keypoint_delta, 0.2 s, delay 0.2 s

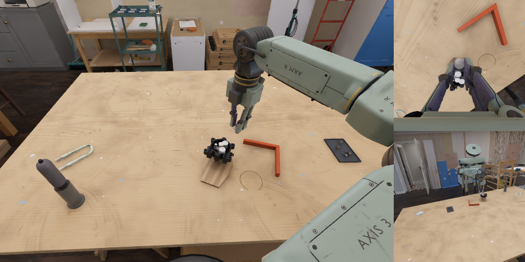R 129 403 464, 0 100 1, 68 1 -73, 19. Base. Camera 554, 0 68 73, 100 0 0

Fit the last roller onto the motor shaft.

R460492486524501501473501498 B500500500
